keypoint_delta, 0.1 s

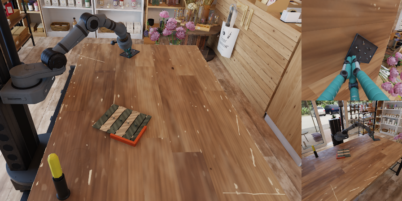R -113 780 1607, 18 85 50, -67 -27 69, 2. Base. Camera 802, 4 60 80, 100 -6 0

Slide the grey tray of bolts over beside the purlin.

R504505482496501498502503492
